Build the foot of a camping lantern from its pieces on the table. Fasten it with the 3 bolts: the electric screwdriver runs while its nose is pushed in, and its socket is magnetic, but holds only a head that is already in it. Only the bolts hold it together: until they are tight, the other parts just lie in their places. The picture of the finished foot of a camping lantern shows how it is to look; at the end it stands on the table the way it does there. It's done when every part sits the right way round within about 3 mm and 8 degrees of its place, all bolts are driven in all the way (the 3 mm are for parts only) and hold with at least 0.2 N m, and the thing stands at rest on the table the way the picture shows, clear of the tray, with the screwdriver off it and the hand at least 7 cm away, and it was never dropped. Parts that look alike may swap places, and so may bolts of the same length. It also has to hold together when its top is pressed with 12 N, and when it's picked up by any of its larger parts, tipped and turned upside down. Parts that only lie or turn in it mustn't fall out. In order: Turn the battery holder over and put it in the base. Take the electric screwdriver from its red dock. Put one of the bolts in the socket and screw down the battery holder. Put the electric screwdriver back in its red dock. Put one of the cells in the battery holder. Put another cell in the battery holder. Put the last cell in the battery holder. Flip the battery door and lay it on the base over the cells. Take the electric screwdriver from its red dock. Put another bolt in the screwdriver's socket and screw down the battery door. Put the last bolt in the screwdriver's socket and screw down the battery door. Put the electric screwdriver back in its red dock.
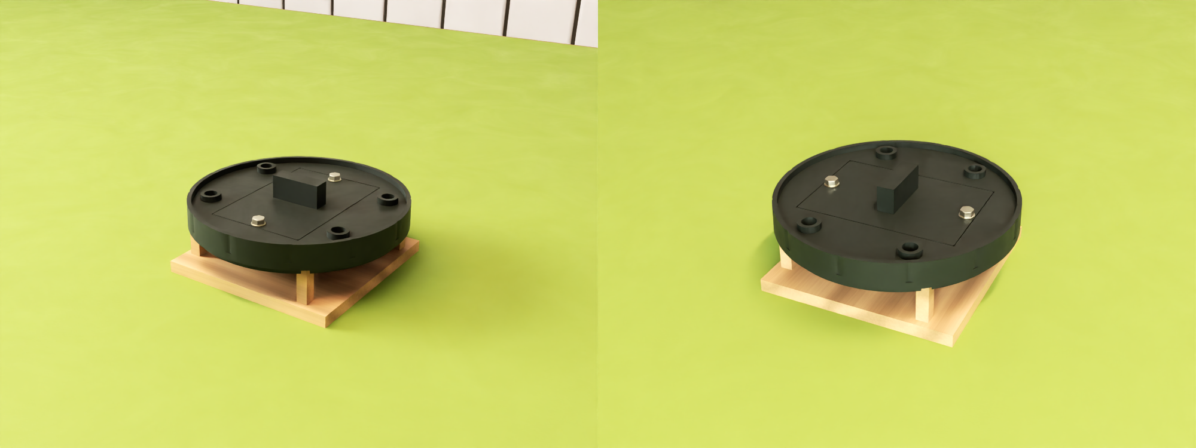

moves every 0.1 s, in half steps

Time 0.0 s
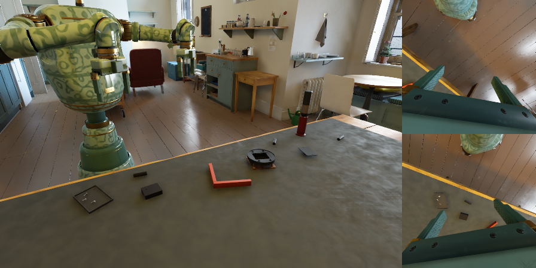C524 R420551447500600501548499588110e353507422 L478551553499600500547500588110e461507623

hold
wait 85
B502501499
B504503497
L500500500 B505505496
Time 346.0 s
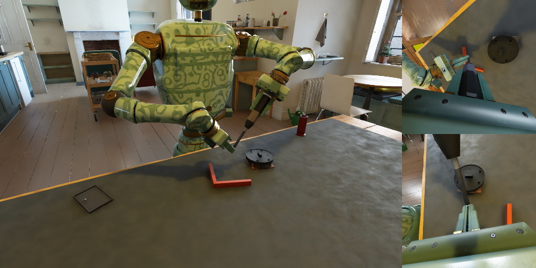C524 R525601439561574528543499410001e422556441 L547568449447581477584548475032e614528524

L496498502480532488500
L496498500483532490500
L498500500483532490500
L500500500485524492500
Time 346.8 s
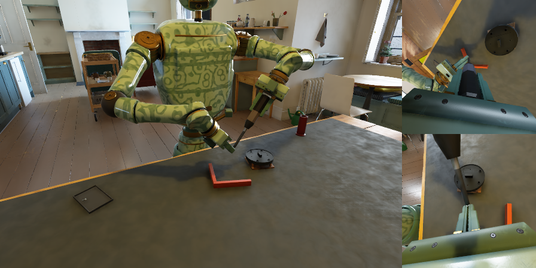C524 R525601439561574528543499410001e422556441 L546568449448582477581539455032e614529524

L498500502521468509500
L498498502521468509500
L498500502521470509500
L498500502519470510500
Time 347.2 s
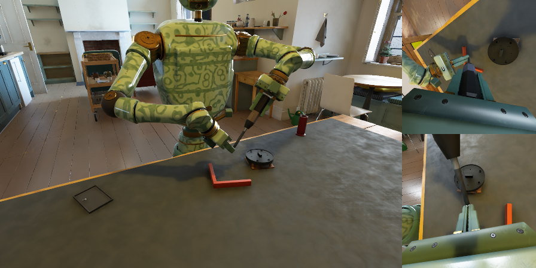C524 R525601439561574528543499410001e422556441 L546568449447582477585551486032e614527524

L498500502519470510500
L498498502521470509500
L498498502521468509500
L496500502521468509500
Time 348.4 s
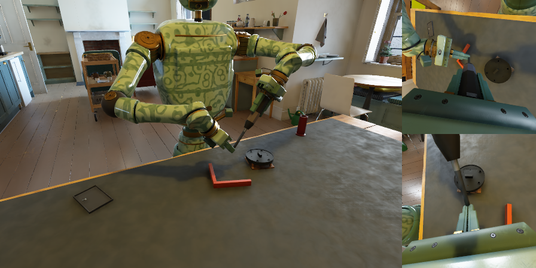C524 R525601439561574528543499410000e422556441 L546569449446581475570559540032e615524524

L500500500496510497500
hold
hold
L498498502
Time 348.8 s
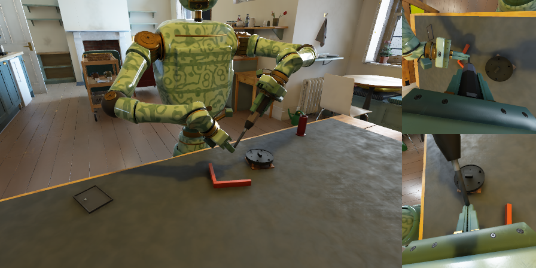C524 R525601439561574528543499410000e422556441 L546569449446581476573559535032e615524524

hold
hold
hold
hold
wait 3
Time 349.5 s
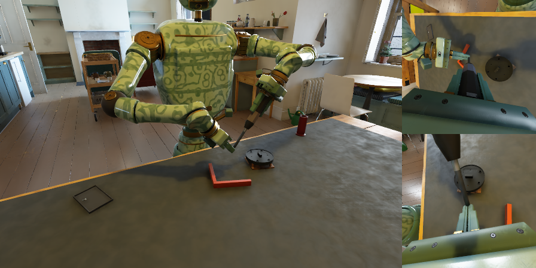C524 R525601439561574528543499410000e422556441 L546569449446581476573559535032e615524524

hold
hold
hold
hold
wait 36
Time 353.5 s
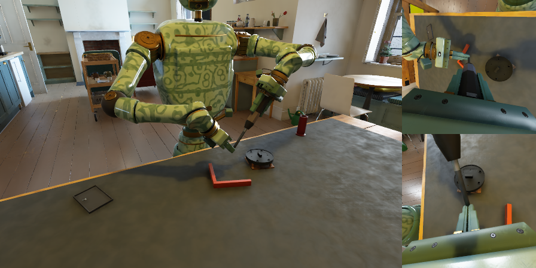C524 R525601439561574528543499410001e422556441 L546569449446581476573559535032e615524524

hold
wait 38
R500500502500500500514
R500500502500500500508
hold
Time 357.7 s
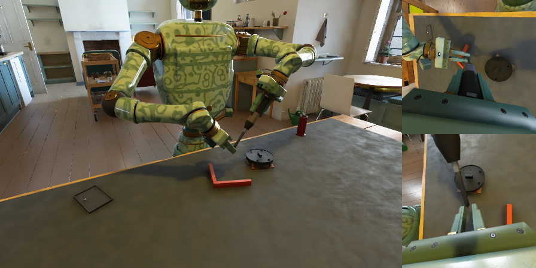C524 R525601439561574528543499410008e422556441 L546569449447581476573558536032e615524524

hold
hold
L502494502
L504490503
R498498500 L507486505
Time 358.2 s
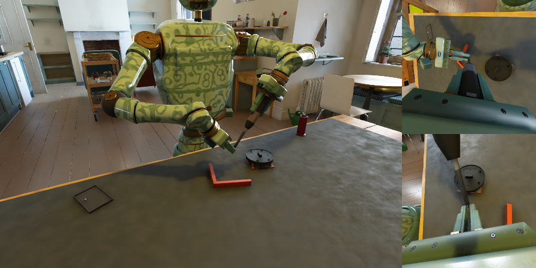C524 R525601439561574528543499410008e422556441 L547569449447581476573558536032e615524524

R496496499 L509482509
R494494497 L511480509500500500500
R494494497500500500503 L513482506502500498500
R506496499500500498503 L515488504505500491500
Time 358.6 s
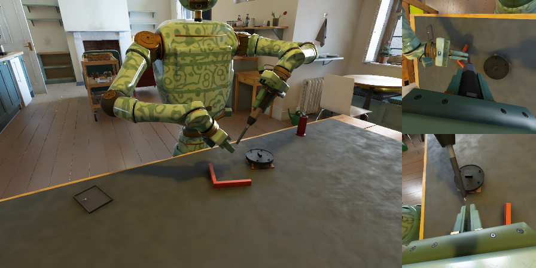C524 R524600439561574528543500410011e421555440 L549565451447582477573558536032e616522526

R525500503501500496495 L518496502508500483500
R549508508503500496500 L524502501513500472500
R568514514503500494500 L528508501518500464500
R578520515501500492500 L534510500521500455500
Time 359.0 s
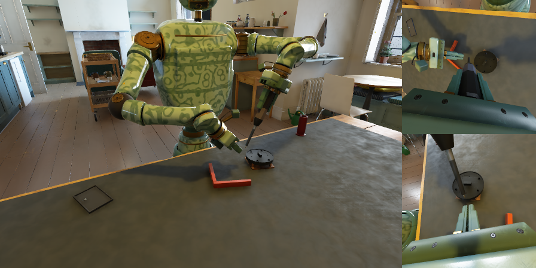C524 R534602440563571530543500410002e429558441 L554566451464592485583538541032e613515520

R580522514503500492500 L538510499522500453500
R570520514 L534510500519498459500
R558516513501502496500 L526514501514498468500
R542514511500502496500 L516514502507500479500
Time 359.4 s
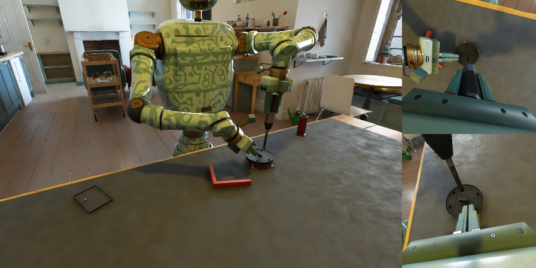C524 R549606443566568532543500410002e443563443 L562569451494600499589506545032e606506510

R525512509 L508514503505500489500
R511510505500500498500 L502510502
R504508503 L500506502
hold
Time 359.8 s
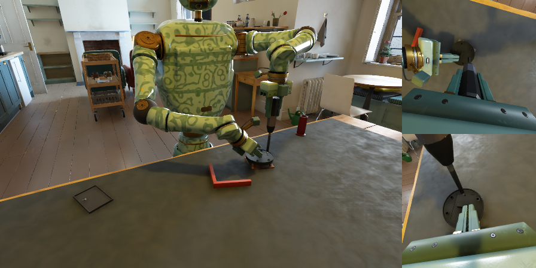C524 R553609444567567532543500410002e447564445 L563572451498600502590501545032e605507509

hold
hold
hold
hold
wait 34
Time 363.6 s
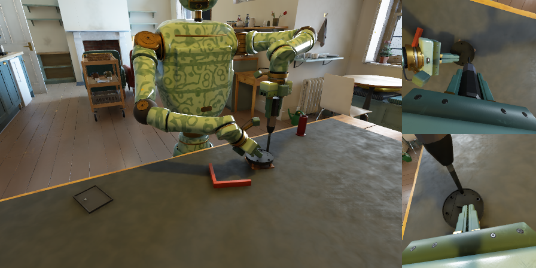C524 R553609444567567532543499410002e447564445 L563572451498600502590501545032e605507509

hold
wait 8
R500502500
R502506500
R502508500
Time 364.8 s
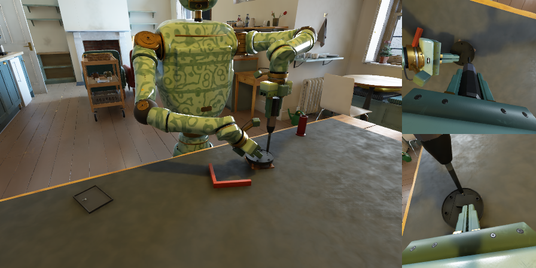C524 R553610444567567532543499410002e447565445 L563572451498600502590501545032e605507509

R502508502
R500508502
R500510500
R498512500
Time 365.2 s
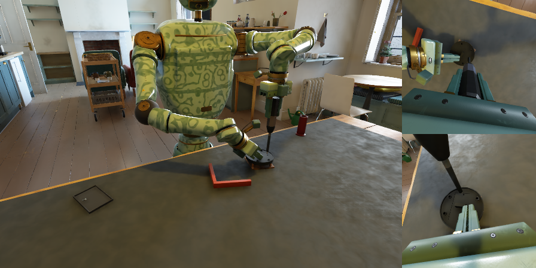C524 R554611444568566532543499410002e448565446 L563572451498600502590501545032e605507509

hold
hold
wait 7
R498510502
hold
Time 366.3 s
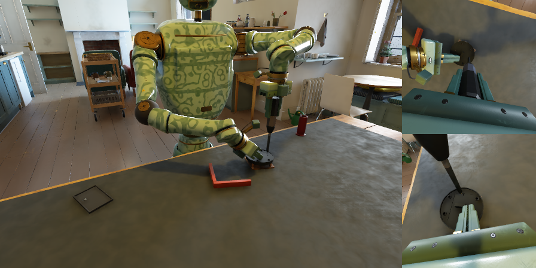C524 R554611444568566532543499410002e448566446 L563572451498600502590501545032e605507509

hold
hold
hold
hold
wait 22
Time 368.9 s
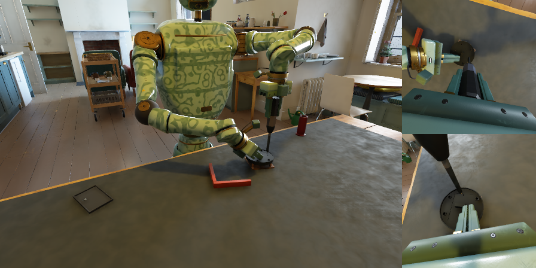C524 R554611444568566531543499410002e448565446 L563572451498600502590501545032e605507509

hold
hold
hold
hold
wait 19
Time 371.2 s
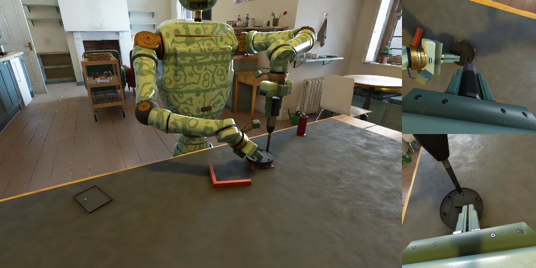C524 R554611444568566531543499410002e448565446 L563572451498600502590501545032e605507509

hold
hold
hold
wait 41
L500500498
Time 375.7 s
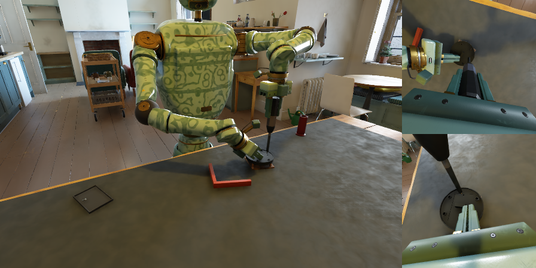C524 R554611444568566531543499410002e448565446 L563572451498600501590501545032e605507509

L500502496
L501504496
L502504498
L502504500
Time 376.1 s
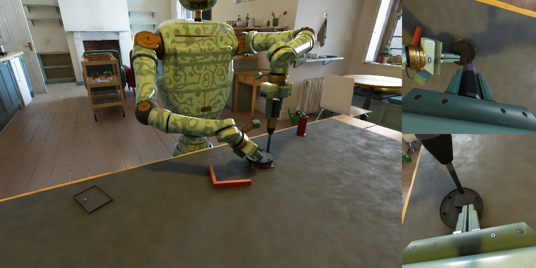C524 R554611444568566532543499410002e448565446 L563574451498600502590501545032e605507509

L500502500
L500504500
L498506500
L498506500
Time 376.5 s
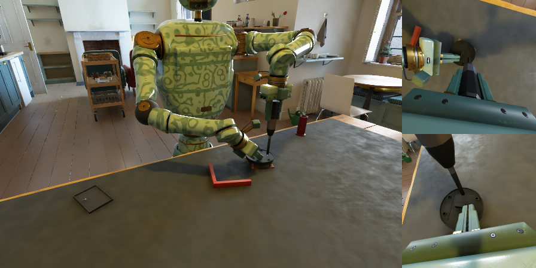C524 R554611444568566532543499410002e448565446 L563575451499600501589501545032e605508508

L498504500
L500498500
hold
hold
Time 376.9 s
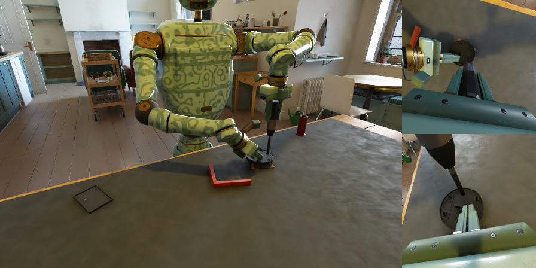C524 R554611444568566532543499410002e448565446 L563575450499600502590500545032e605508508

L500498500500500500500
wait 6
L500504500
L500508500
L498512500
L500510500
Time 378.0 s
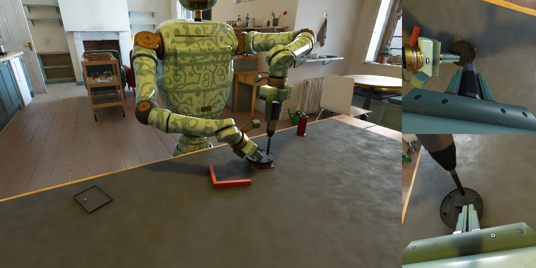C524 R554611444568566531543499410002e448565446 L563576450499600502589500545032e604509508

R498512500
L500508502
hold
L500508500
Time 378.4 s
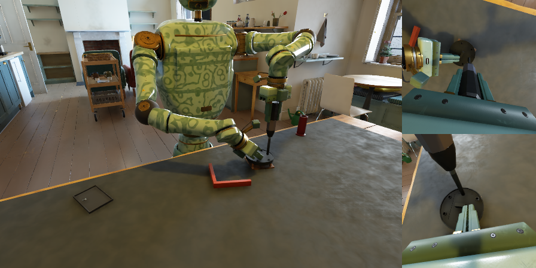C524 R554611444568566531543499410002e448566446 L563576451499600501590500545032e605509508

L500508500
hold
hold
L500510500
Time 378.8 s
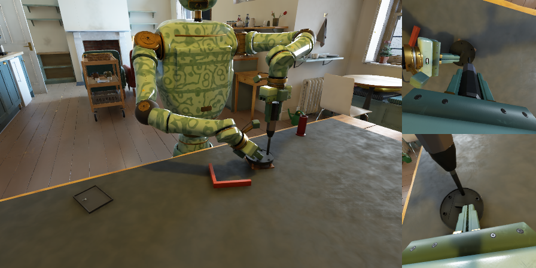C524 R554611444568566532543499410002e448566446 L563576451499600501589500545032e604509508

hold
hold
hold
hold
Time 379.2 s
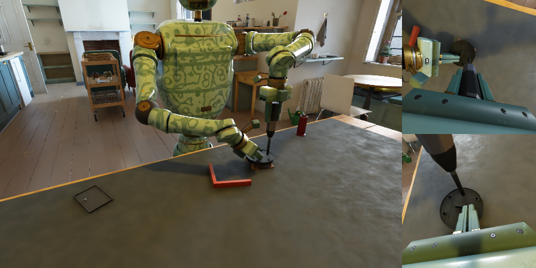C524 R554611444568566531543499410002e448566446 L563577451499600501590500545032e604509508

hold
hold
L500510500
hold
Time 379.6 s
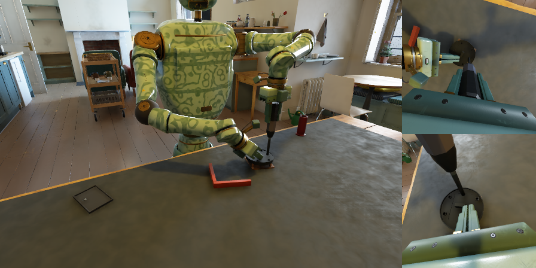C524 R554611444568566531543499410002e448566446 L563577451499600502590500545032e604509508

L500508500
hold
hold
hold
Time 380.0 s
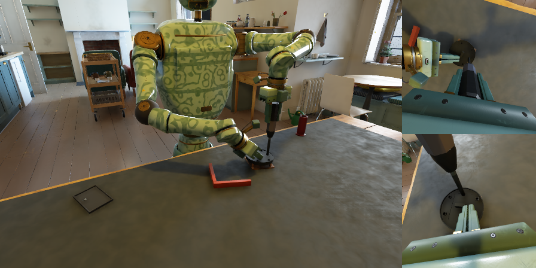C524 R554611444568566531543499410002e448566446 L563577450499600502590500545032e604510508

L500510500
hold
hold
hold
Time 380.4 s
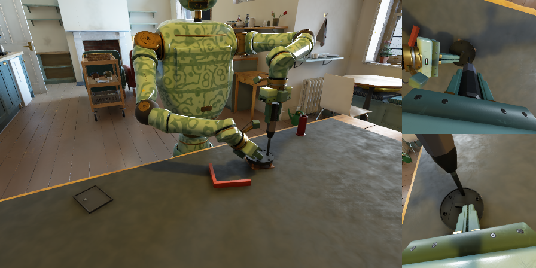C524 R554611444568566531543499410002e448566446 L563577450499600502590500545032e604510508

hold
hold
hold
hold
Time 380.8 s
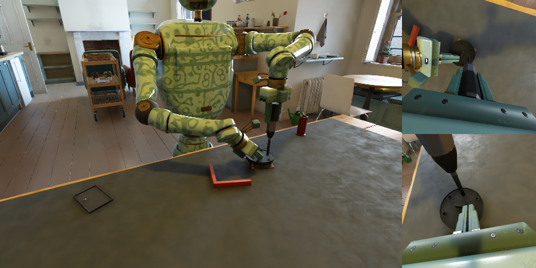C524 R554611444568566531543499410002e448566446 L563577451499600501589500545032e604510508

Le498486498
hold
hold
hold
hold
L500510500
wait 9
L500506500
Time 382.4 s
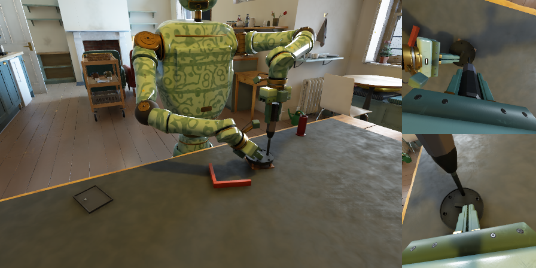C524 R554611444568566531543499410002e448566446 L563577450499600502589500545032e604507508

L500504500
L500500500
L500494500
L500488500
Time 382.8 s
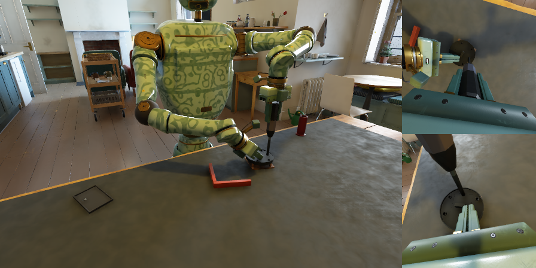C524 R554611444568566532543499410002e448566446 L563576450499600502589500545032e604507508

L498478500
L498468500
R496510500 L498470502
L500480502
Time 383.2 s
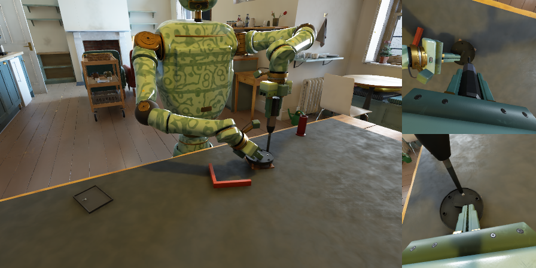C524 R554611444568566532543499410002e448566446 L563571451499600501590501545032e604504508

hold
R498512502
L500498500
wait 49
R496510502 L502496500
R496508500 L504492500
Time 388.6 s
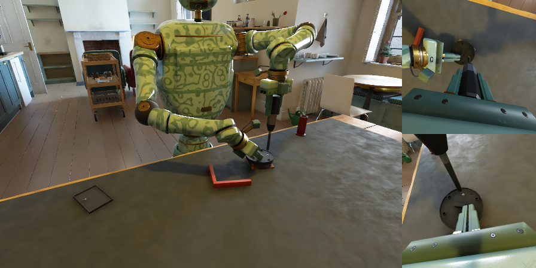C524 R554611444568566532543499410002e447566446 L563570451499600502590500545032e604503509

R496506500 L506486501
R496502500 L509480505
R496498500 L511476507
R492490499 L517470508
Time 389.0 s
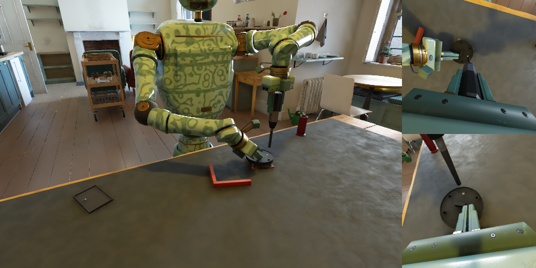C524 R553611444568567532543499410002e447565445 L565567451499600501589501545032e605501510

R481484494499500504528 L517468510
R467484490499502506500 L513470510
R448488484497502508500 L511476507
R424488475496502513500 L506484503
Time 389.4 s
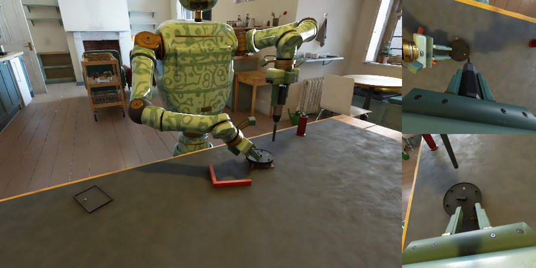C524 R546608441565570530542500409030e441563443 L568562453499600502590501545032e607498513

R408490469496502515500 L502490502
R397496468496502515500 L500494502
R392502471496502517500
R390504471496502517500
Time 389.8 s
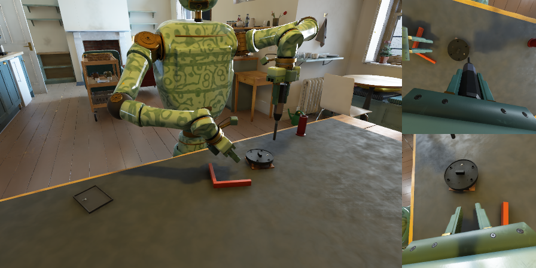C524 R525607434558578526540501408030e424557440 L569561453499600502590501545032e607497514

R387504470496502517500
R387500468496502517500
R389498463496504517500
R393496463496504517500
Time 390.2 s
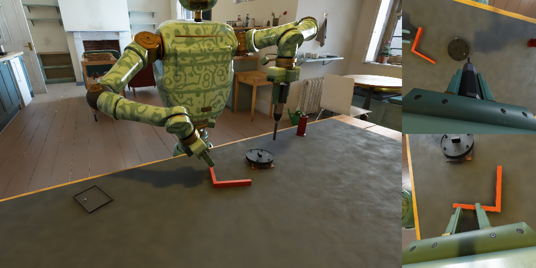C524 R501607427549585521537502407030e408549441 L569561453499600502590501545032e607497514

R393498463496502517500
R391500463496502517500
R389500465496504517500
R391500465494504517500
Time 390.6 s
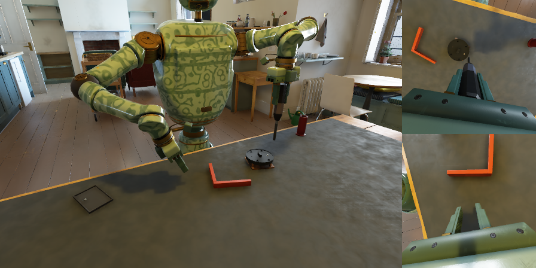C524 R478607419539591517534503406030e396541445 L569561453499600502590501545032e607497514

R393500463494502517500
R395500463494502517500
R395500465494504515500
R395502467494504515500
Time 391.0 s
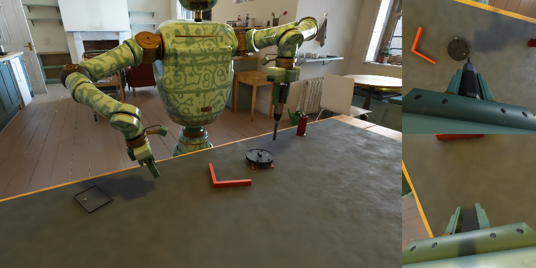C524 R455607411528595512531502405030e387534449 L569561453499600502590501545032e607497514

R395502469494504517500
R395500469494504517500
R395500469494504515500
R396500471494504515500
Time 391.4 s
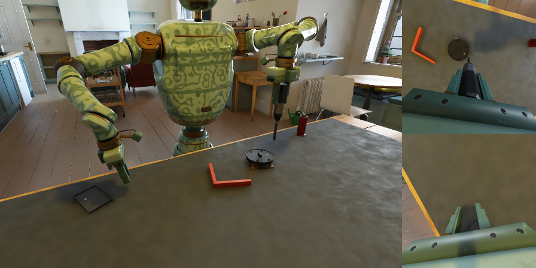C524 R433608404518598507529502404030e382529453 L569561453499600502590501545032e607497514

R398502474494504517500
R406508473494504515500
R416516472494504515500
R424526475494504513500
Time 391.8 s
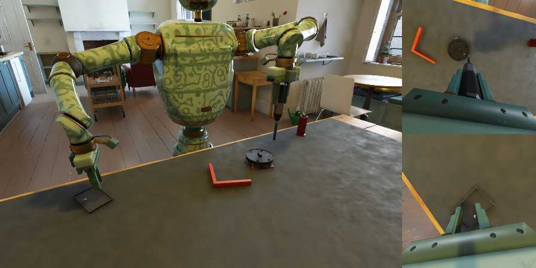C524 R412610398507600502525500403030e379527456 L569561453499600502590501545032e607497514

R437532480495502511500
R454528486495502509500
R470522490497502506500
R483516494497500504500
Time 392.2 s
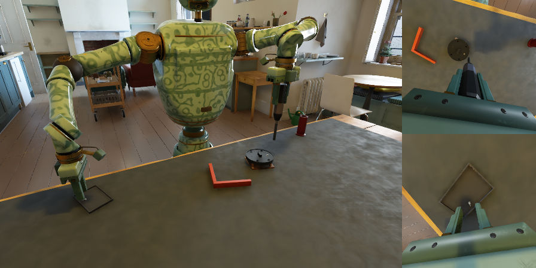C524 R402616394501600500524499403030e380529455 L569561453499600502590500545032e607497514

R492510497
hold
hold
hold
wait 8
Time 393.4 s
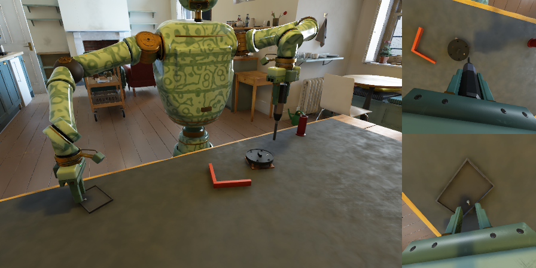C524 R401617393500600498524499403030e380530455 L569561453499600502590500545032e607497514

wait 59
R500498500500500500480
R502498502
R506498501500498500500
R513500504500496500500
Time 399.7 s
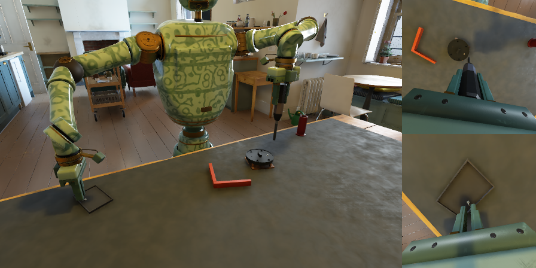C524 R401617393500600499525499403010e380530455 L569561453499600502590500545032e607497514

R519500506500494500500
R517502506500494500500
R510502503
hold
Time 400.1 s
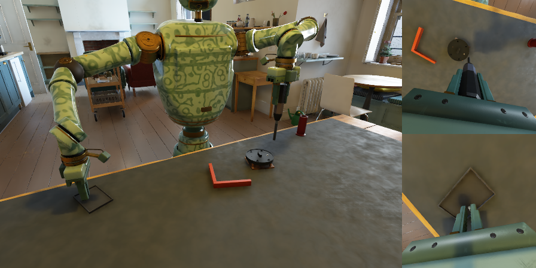C524 R404618394500600499528499404010e381530455 L569561453499600502590500545032e607497514

hold
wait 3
R500500502
R502504502500498498500
R502506502
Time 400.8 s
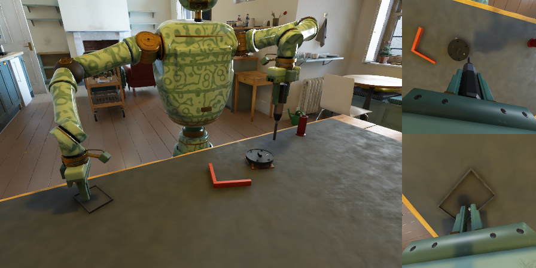C524 R405618394501600499529499404010e381530455 L569561453499600502590500545032e607497514

R500506502
R500508502
R500506502
R500504502
